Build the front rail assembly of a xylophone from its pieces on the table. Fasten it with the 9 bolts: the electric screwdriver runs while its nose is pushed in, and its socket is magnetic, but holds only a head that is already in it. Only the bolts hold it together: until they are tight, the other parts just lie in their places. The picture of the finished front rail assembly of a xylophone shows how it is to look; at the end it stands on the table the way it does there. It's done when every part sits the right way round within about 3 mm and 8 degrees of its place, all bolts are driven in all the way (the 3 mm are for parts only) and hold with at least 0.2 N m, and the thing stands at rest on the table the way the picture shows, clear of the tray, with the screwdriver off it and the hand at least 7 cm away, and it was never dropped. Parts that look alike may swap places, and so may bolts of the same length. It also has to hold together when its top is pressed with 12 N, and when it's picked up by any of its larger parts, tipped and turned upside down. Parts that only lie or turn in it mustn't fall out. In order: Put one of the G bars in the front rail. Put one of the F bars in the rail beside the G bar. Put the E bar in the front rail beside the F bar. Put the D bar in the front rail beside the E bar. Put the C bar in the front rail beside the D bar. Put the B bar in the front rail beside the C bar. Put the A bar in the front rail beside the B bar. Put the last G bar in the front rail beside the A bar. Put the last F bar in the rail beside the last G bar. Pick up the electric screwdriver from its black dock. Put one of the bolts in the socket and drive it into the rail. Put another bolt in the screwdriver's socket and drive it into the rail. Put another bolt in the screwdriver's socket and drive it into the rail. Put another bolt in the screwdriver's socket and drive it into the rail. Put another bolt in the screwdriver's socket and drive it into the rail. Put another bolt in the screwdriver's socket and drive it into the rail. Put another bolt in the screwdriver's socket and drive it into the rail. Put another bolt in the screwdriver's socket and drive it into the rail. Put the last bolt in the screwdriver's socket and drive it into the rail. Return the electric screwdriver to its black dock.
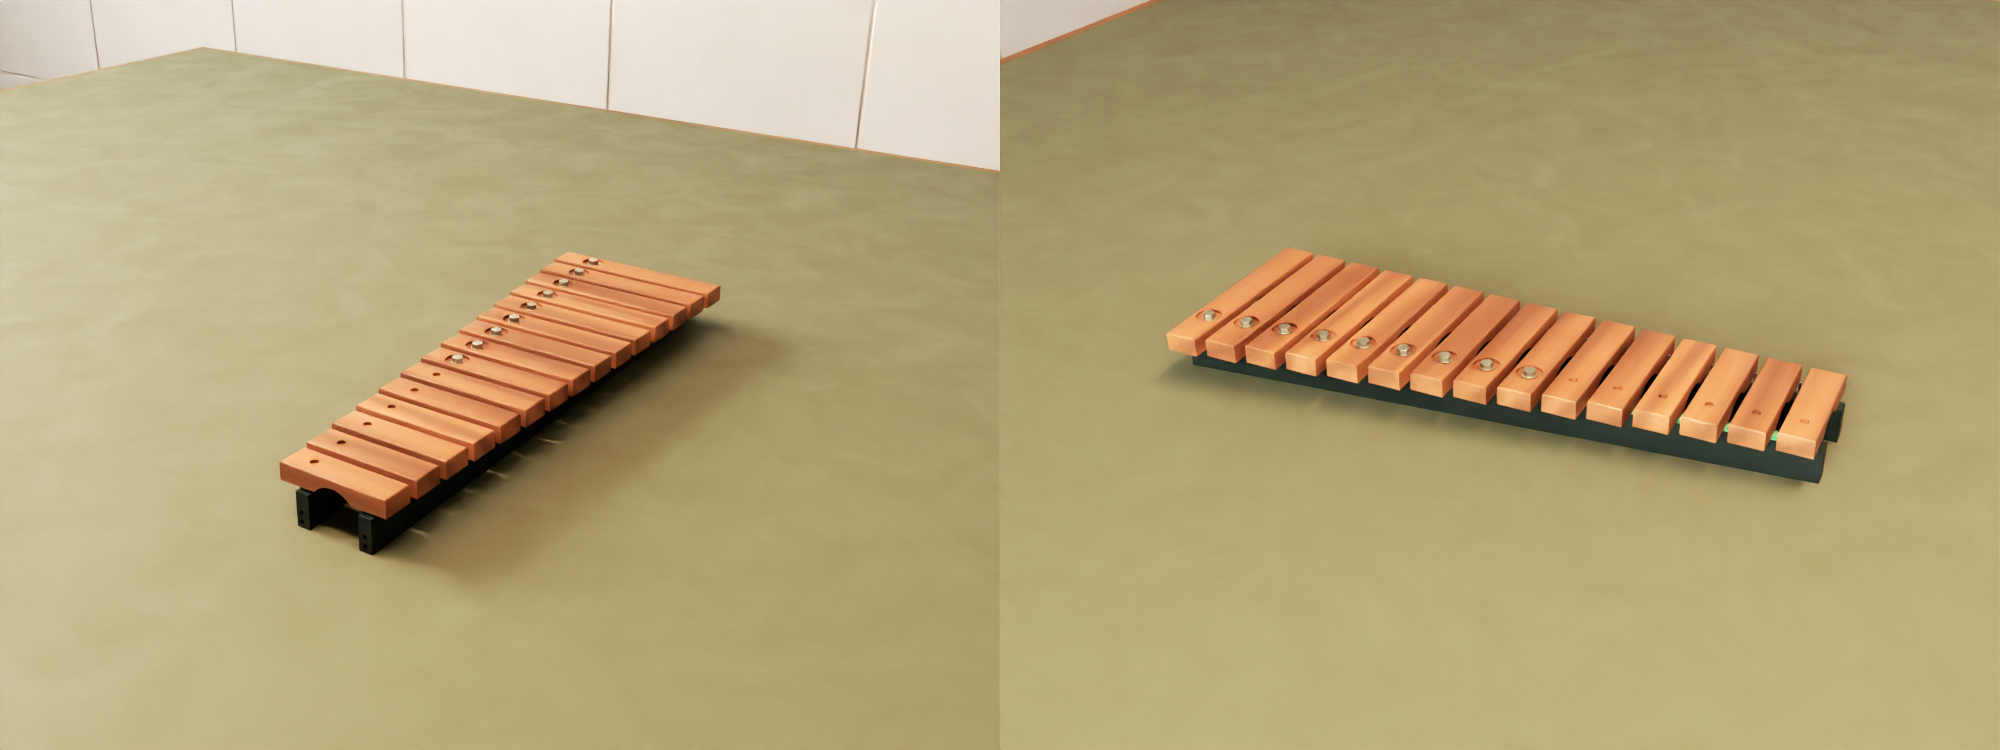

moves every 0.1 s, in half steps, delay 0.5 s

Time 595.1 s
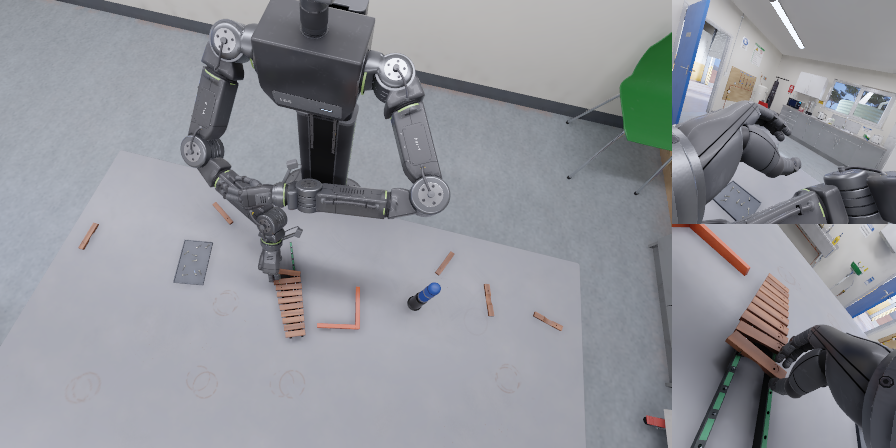C567 R467774323500600502489502401022t512522605i520556605m505556605r492535549l482534545e415717397 L445696358422529556563535569032t512483604i520438606m506438605r492466555l482467550e567685346

R493498504498530500500r500500501l500500501
R495498503498540500500l501499502
R497498505500544500500r500499501
R495498505500544500500
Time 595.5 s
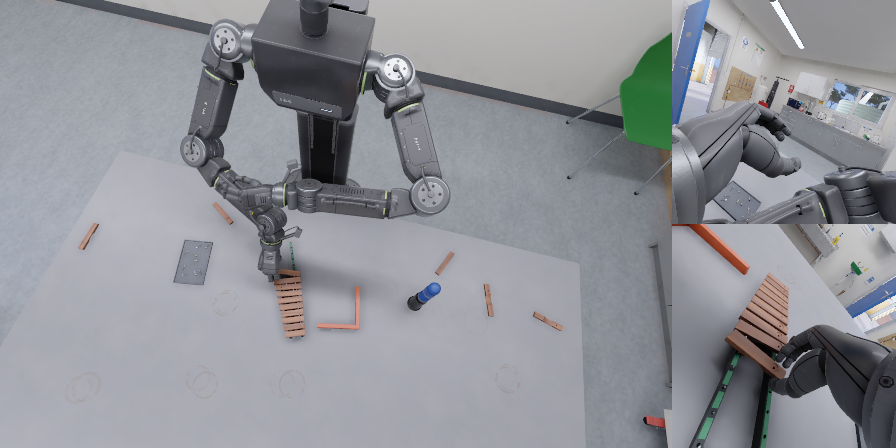C567 R467775323500600502488502401022t512521605i520556605m505556605r492535553l482534547e415717397 L445696358422529556563535569032t512483604i520438606m506438605r492466555l482467550e567685346

R495498503500542500500
R495500497498530500500
R498498490
R498498486
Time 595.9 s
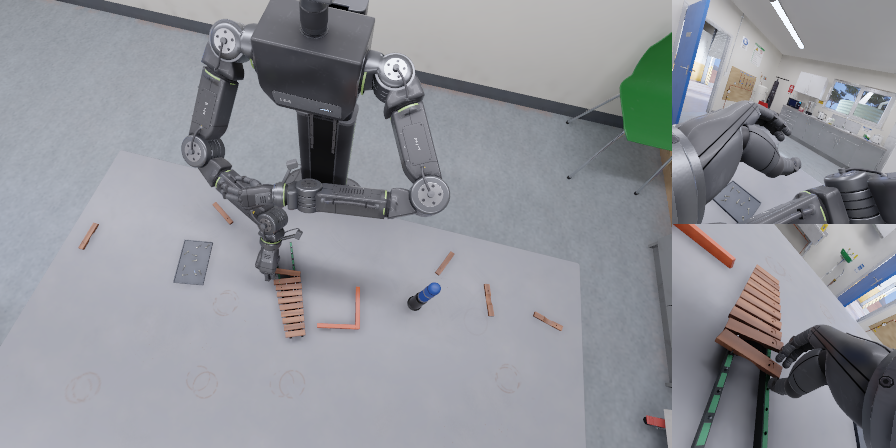C567 R465775323500600501475501403022t513521605i520556605m505556605r492534555l482533549e416718397 L445696358422529556563535569032t512483604i520438606m506438605r492466555l482467550e567685346

R498498484
R498498484
R498498486
hold
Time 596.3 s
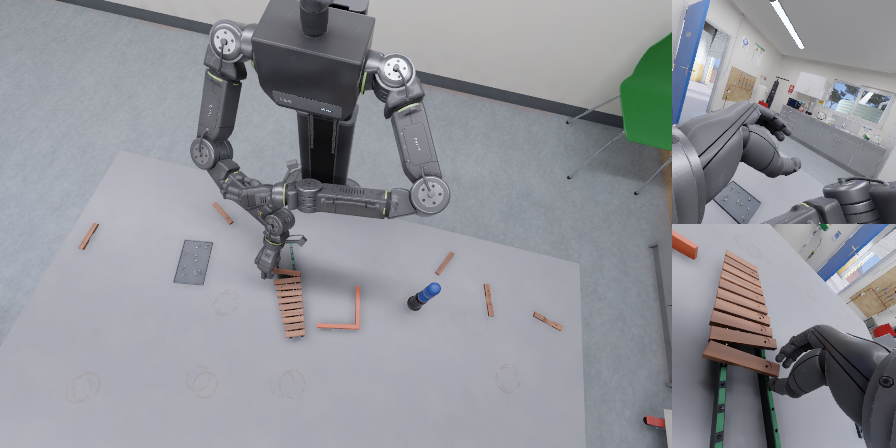C567 R464775323501600501452501412022t513521605i520556605m505556605r492534556l482533550e421720397 L445696358422529556563535569032t512483604i520438606m506438605r492466555l482467550e567685346

R499498496500500500500
R500498498
hold
hold
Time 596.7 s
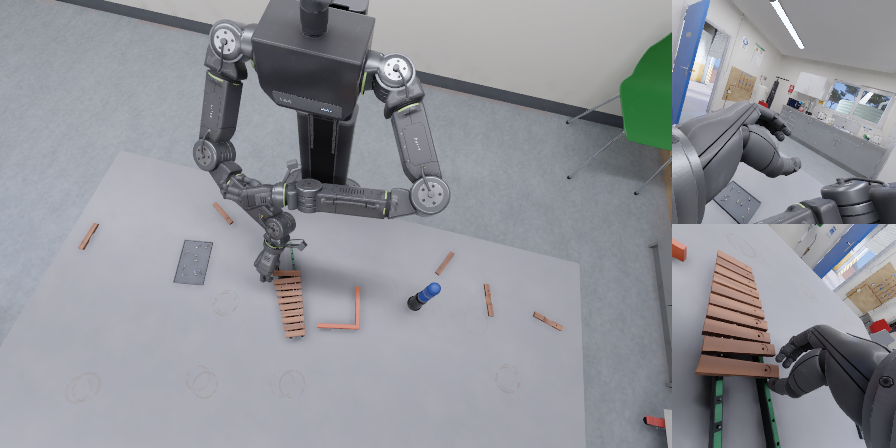C567 R464775320501600501450501413022t513521605i520556605m505556605r492534556l482533550e423719396 L445696358422529556563535569032t512483604i520438606m506438605r492466555l482467550e567685346

hold
hold
hold
hold
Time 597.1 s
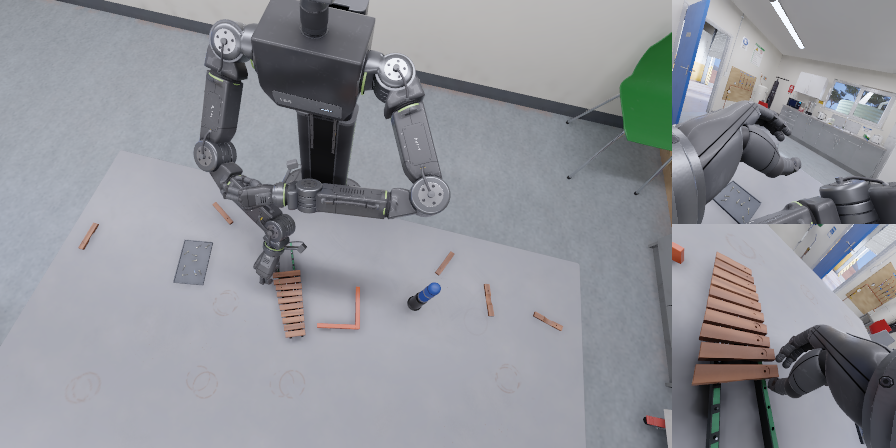C567 R464775319501600501450501413022t513521605i520556605m505556605r492534556l482533550e424719395 L445696358422529556563535569032t512483604i520438606m506438605r492466555l482467550e567685346

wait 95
R499494502 L507500502
R499484504 L527504499500496500500
R497466505e479478483 L555508496500494500500
R499446502e454430448 L587514492500490498500
R490432494501498498500i500501500m500501500e439398431 L609518489498488499500
R474430478502496491500e439402448 L624520485497486497500
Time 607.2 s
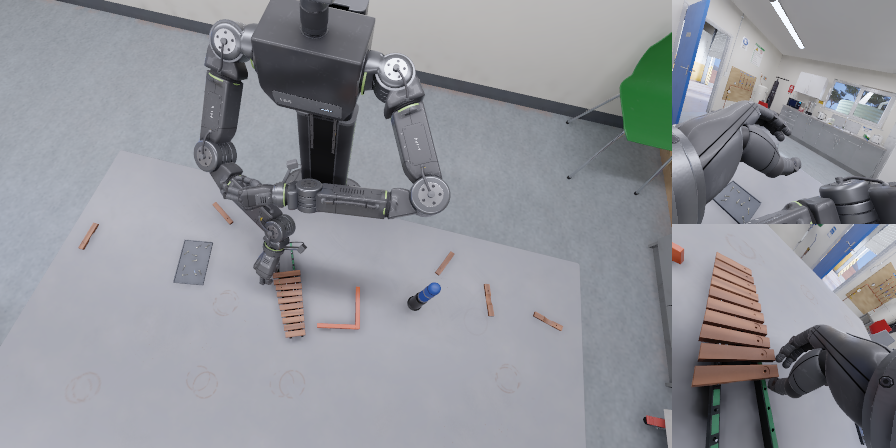C567 R464775319501600501450501413022t513521605i520556605m505556605r492534556l482533550e424719395 L445696358422529556563535569032t512483604i520438606m506438605r492466555l482467550e567685346

R455434462504492483500m500501500 L628522486497486497500
R445440446506490474500i500501500m500501500 L631524487497484495500
R439446439505486470500t500499499i500501500m500501500 L630526491497484495500
R438450437504486468500t500499500m500501500 L631526489496484493500
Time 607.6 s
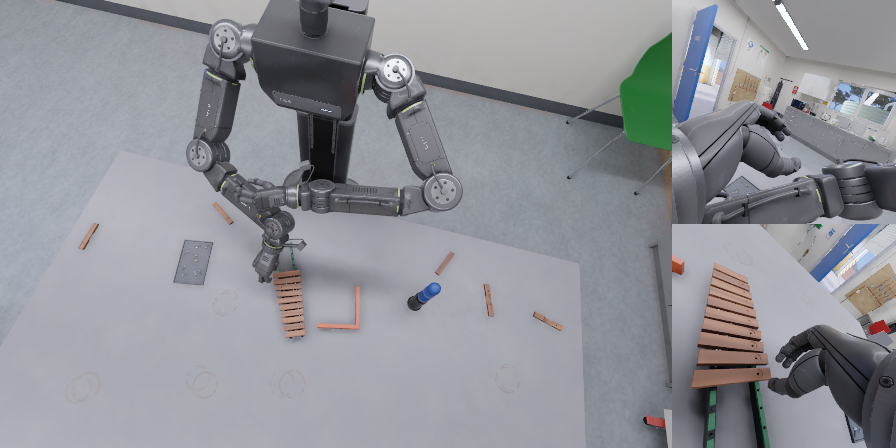C567 R464768319501600500451500413022t513521605i520556605m505556605r492534556l482533550e420715392 L455698357420530553560535572032t512483604i520438606m506438605r492466555l482467550e575686349

R440454443502484467500t500498500i500501500m500501500 L633526488496486491500
R441454455502486467500m500501500 L635526488496486491500e572474620
R445454469502486467500i500501500m500501500 L637524488495486489500e562462614
R448452484502486468500i500501500m500501500 L635522488495486489500e546472614
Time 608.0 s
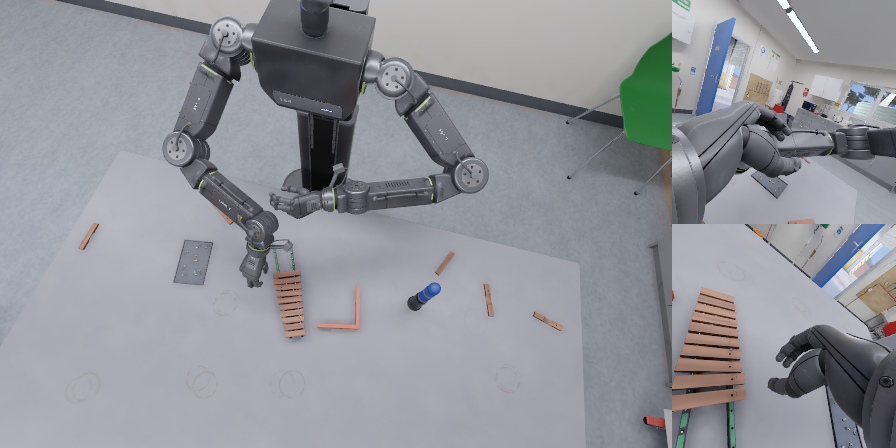C567 R457758312511599503455507411023t513521605i520557605m505557605r492534556l482533550e410702386 L477702353416532544554535577032t512483604i520438606m506438605r492466555l482467550e596693367

R452452500500486469500t500499500i500502500m500501500 L635520486494486485500e528488619
R457452519502484467500m500501500 L635520486494484483500
R464454536502484467500t500498500m500501500 L637520486495484481500
R470454553502484467500m500501500 L635520486495484481500e497510594
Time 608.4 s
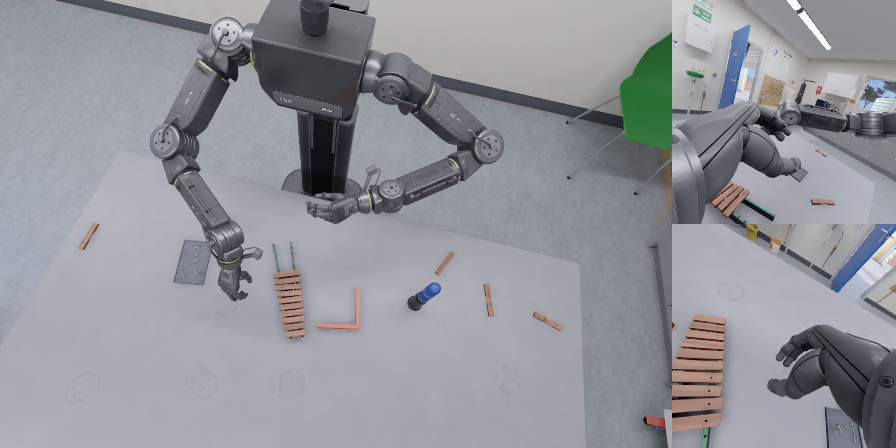C567 R448750303530595507466518408026t513520605i520558605m505559605r492534556l482533550e404697386 L500707350414538536548534581032t512483604i520438606m506438605r492466555l482467550e610694390

R476456568502486468500i500501500m500501500 L633520487495484479500i500499500m500499500e490520581
R480458584504486468500m500501500e441496567 L632520485494484477500e482530567
R485460593505486470500t500499500m500501500 L634520482495484474500
R488462598503486470500m500501500 L634520484497484472500e483524537
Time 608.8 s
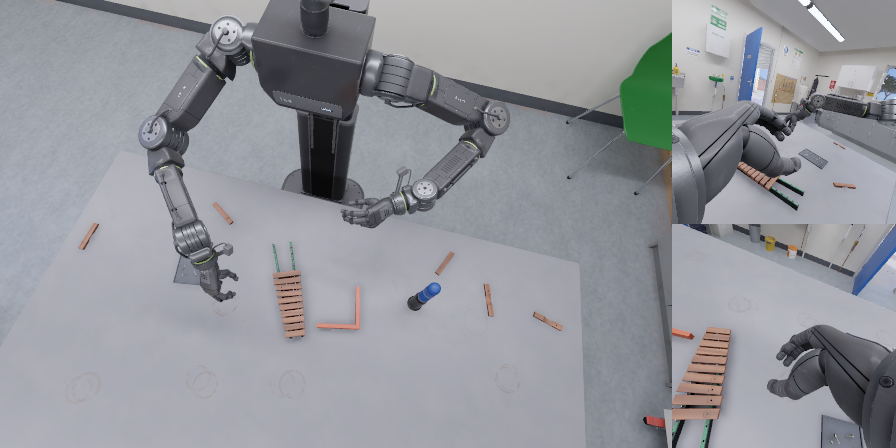C567 R441742303546588512478524405028t513519605i520560605m505560605r492534556l482533550e398693390 L523710347415546526544533584032t512483604i520438606m506438605r492466555l482467550e617690410

R490466600503486472500t500499500i500501500m500501500 L635520486496484470500
R492470599504486474500 L635520488496484468500e488514519
R494472597504488476500t500499500m500501500 L635520486495484466500e490512511
R495474592505488478500 L632520485497484464500
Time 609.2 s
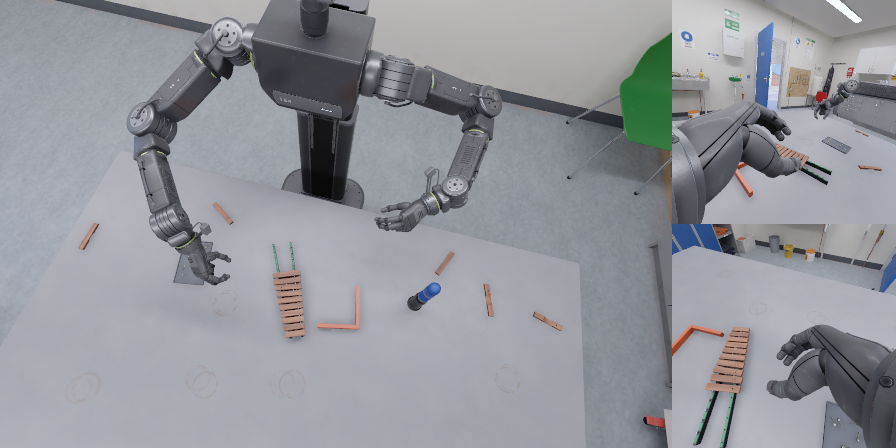C567 R437734314561578517491528404030t513518605i520561605m505561605r492534556l482533550e388693399 L546714344420557517540531586033t512483604i520438606m506438605r492466555l482467550e615693425

R498474581505490480500 L632520485498484461500
R498480566504492484500 L632520485500484459500
R500484549503494489500 L632518483499484457500t500501500
R500492531502496493500 L627520482499484457500
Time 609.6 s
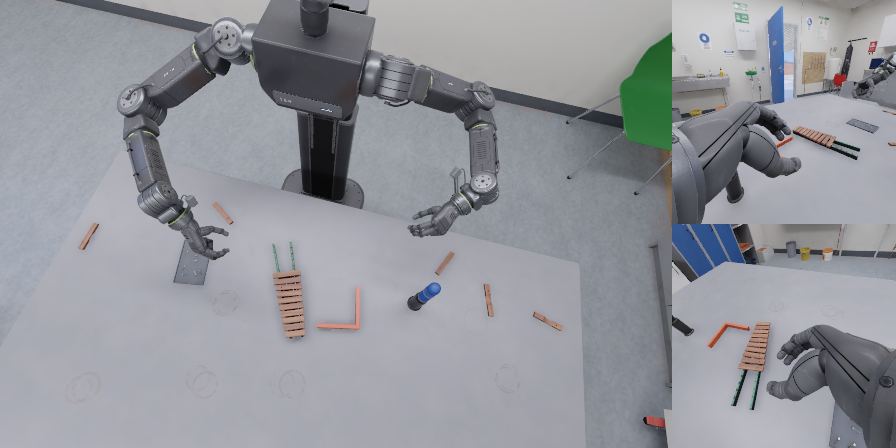C567 R436727331570567523503529404032t513517605i520562605m505562605r492534556l482533550e379692413 L569718341430571508537526589033t512483604i520437606m506437605r492466555l482467550e613696431

R500496515 L625520480501484454500
L622522483503484454500e509488479
L620520486502484452500
L619518488503484454500
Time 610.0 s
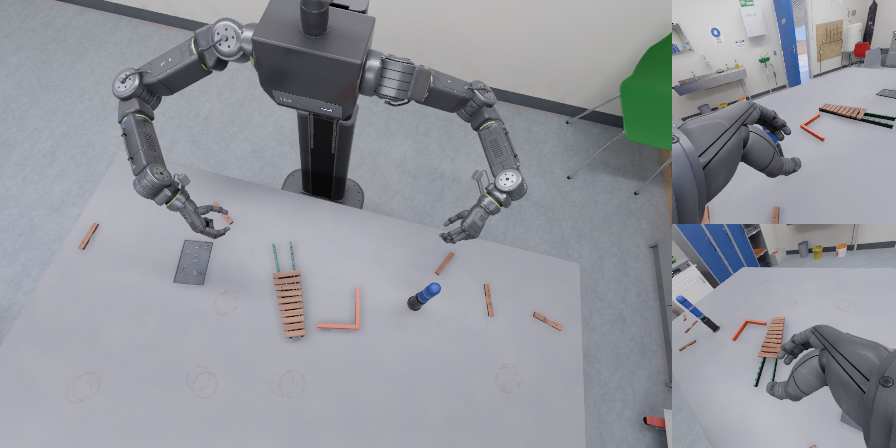C567 R435723344576559527510530405033t513516605i520562605m505562605r492534556l482533550e374690424 L592722338447585502534519592033t512483604i520437606m506437605r492466555l482467550e613695431

L612516488503486456500e509488477
L596514490504488460500e504496476
L572510492502490468500
L543506497
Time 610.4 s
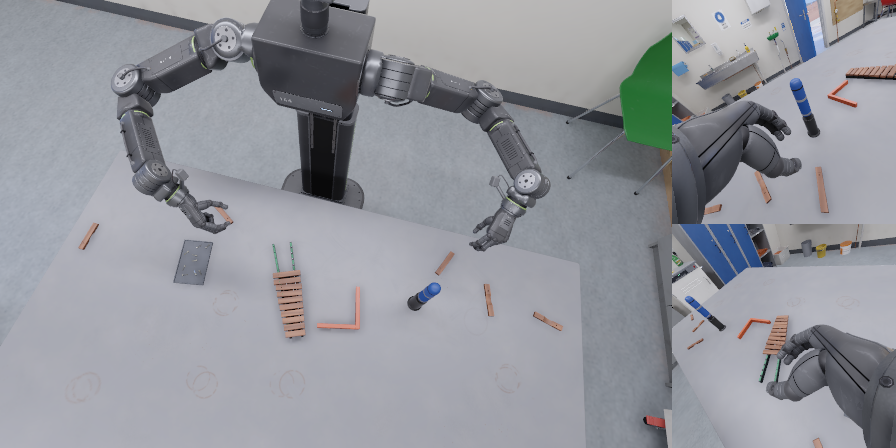C567 R435722346577557529512531406033t513516605i520562605m505562605r492534556l482533550e373689427 L614726334470595499529511595034t512484604i520437606m506437605r492466555l482467550e616692428

hold
L505500503501498496500
hold
hold
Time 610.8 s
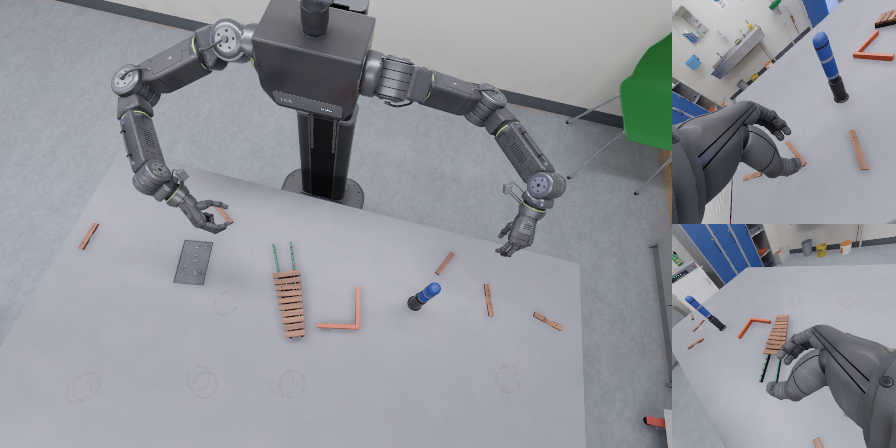C567 R436722347577557529512531406033t513516605i520562605m505562605r492534556l482533550e373690427 L633729332494600499524502597034t512484604i520437606m506437605r492466555l482467550e617690424

hold
hold
hold
hold
